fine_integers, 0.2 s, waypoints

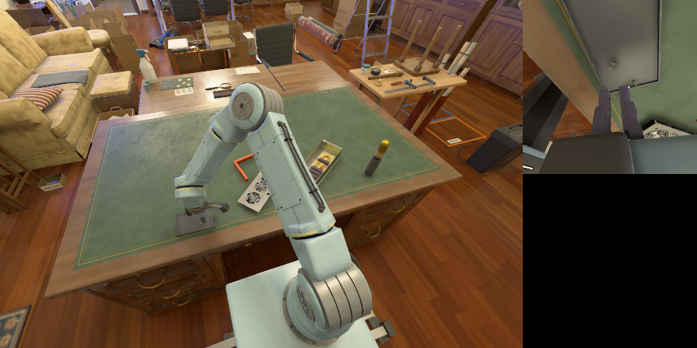R 443 250 815, 0 -1 -100, 99 -13 0, 12. Base. Camera 14 161 1524, 62 -20 -76, -30 -95 0
44274,25042,81505,23610,20615,-95,1200,0,0,0

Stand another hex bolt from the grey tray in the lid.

44186,24757,82305,23629,20601,-145,1200,-1,-8,-3
